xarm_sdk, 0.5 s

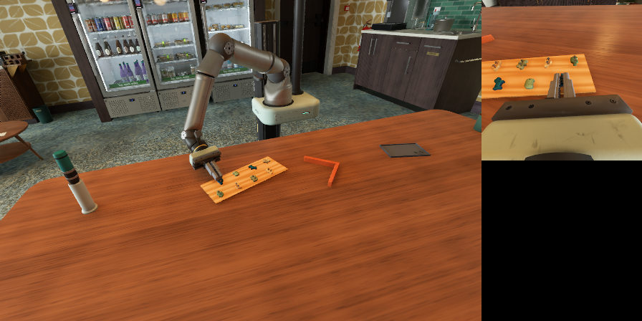R 507 -404 28, 87 32 -38, 35 -94 1, 6. Base. Camera 1220 -443 522, -84 15 -53, 22 97 -8
arm.set_servo_cartesian([507.3, -404.4, 28.3, 178.4, -67.5, 22.2])
arm.set_gripper_position(47)
base.move(0.0, 0.0, 0.0)

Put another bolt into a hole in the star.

arm.set_gripper_position(163)
base.move(0.0, -0.1, 0.0)
